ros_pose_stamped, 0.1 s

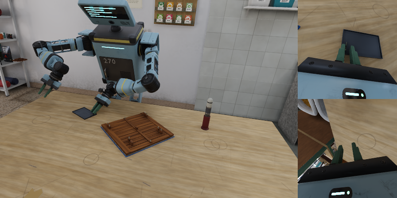R 492 -352 135, 46 -45 -77, -24 77 -59, 28. L 415 -40 23, 68 -39 -62, -49 -87 0, 15. Base. Camera 1441 574 646, -89 -20 -41, -24 97 4
right_pose: {position: {x: 0.4916, y: -0.3519, z: 0.1353}, orientation: {x: -0.187, y: 0.921, z: -0.283, w: 0.190}}
right_gripper: {position: 0.0278}
left_pose: {position: {x: 0.4149, y: -0.0398, z: 0.0226}, orientation: {x: 0.871, y: -0.228, z: 0.420, w: 0.111}}
left_gripper: {position: 0.0154}
base: {forward: 0.0000, left: 0.0000, turn_left: 0.000}

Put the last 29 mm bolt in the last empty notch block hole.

right_pose: {position: {x: 0.4916, y: -0.3520, z: 0.1352}, orientation: {x: -0.187, y: 0.921, z: -0.283, w: 0.190}}
left_pose: {position: {x: 0.4129, y: -0.0438, z: 0.0226}, orientation: {x: 0.871, y: -0.229, z: 0.420, w: 0.111}}
left_gripper: {position: 0.0104}
base: {forward: 0.0000, left: 0.0002, turn_left: 0.000}
